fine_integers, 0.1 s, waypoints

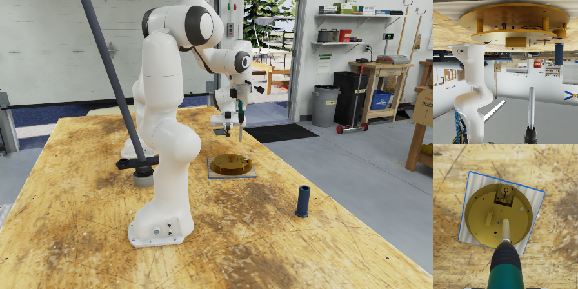R 457 -2 313, 3 0 -100, 0 -100 0, 30. L 469 206 145, -34 -91 -23, 94 -35 0, 3. Camera -75 -1236 654, 29 88 -37, 95 -32 0
45695,-155,31315,-31390,73,-492,2972,46933,20624,14478,16608,11572,-13167,288

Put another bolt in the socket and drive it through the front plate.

46006,6268,34303,-31324,54,-453,92,46969,20659,14435,16689,11530,-13116,0
